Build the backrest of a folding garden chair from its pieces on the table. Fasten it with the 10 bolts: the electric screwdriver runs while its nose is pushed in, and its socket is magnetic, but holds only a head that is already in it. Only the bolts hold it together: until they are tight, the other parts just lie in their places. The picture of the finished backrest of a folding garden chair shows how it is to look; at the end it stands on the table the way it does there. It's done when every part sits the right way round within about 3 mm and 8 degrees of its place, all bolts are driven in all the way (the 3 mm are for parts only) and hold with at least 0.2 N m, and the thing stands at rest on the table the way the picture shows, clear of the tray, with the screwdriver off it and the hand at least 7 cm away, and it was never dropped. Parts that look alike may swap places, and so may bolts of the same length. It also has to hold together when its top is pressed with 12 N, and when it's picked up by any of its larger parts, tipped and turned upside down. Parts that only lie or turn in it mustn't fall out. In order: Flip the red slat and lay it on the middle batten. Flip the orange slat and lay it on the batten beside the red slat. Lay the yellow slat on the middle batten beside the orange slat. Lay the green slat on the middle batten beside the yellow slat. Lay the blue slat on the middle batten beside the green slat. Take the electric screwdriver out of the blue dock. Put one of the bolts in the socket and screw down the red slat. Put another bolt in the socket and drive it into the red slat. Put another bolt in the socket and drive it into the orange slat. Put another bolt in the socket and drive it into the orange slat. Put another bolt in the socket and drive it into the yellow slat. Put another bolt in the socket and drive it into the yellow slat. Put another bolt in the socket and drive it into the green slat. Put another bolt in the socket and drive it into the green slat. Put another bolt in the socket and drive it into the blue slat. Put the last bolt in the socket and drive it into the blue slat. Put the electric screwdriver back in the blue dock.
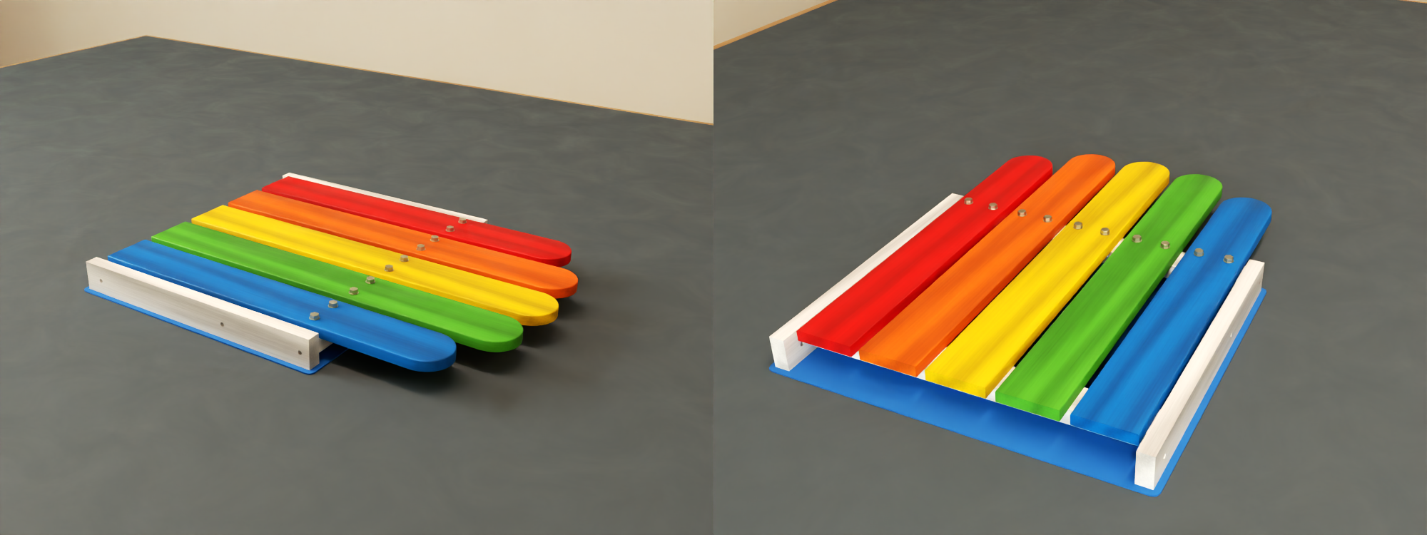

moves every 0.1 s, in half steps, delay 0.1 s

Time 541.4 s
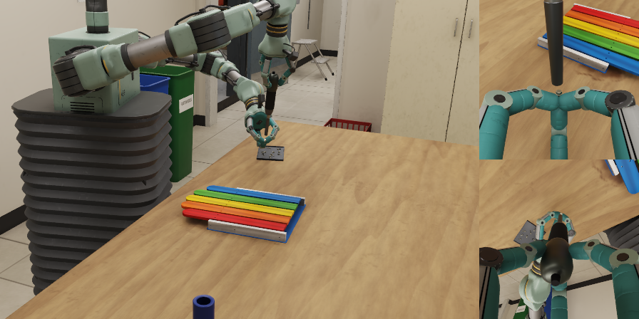C520 R529584660497597523400498495028t500476644i518510643m482511643e484540594 L527635672519551416420459457000t500507633i507496633m493496632e475589777

Rt499513494 L499484494
Rt499513494 L498486496
Rt499513494 L497488498
Rt499513494
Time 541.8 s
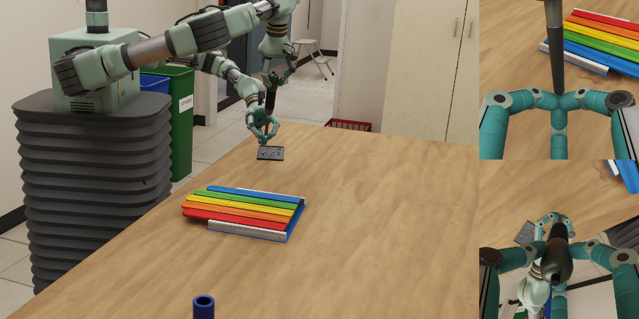C520 R529584660497597523400498495028t500476644i518510643m482511643e484540594 L527633671520550416419460457000t500507633i507496633m493496632e475588777

Rt499513494
Rt499513494 L497496498
Rt499513494
Rt499513494
Rt499513494
Rt499513494
Rt499513494
Rt499513494
Rt499513494
Rt499513494
R496498495t499513494
R497500493t499513494i484492492
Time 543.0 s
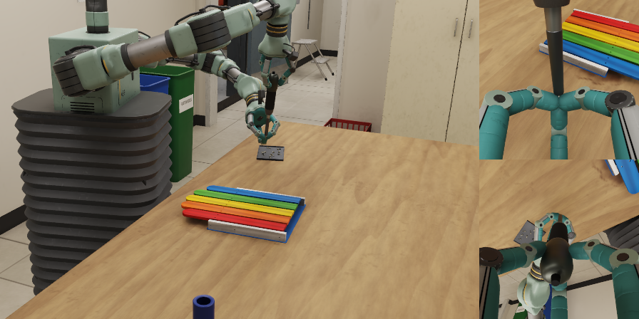C520 R529584660497597523400498495028t500476644i518510643m482511643e484540594 L527632671520550416419460457000t500507633i507496633m493496632e475588777

R499500492t499513494
R498500489t499513494
R498500489t499513494
R497500490501490498500t499513494
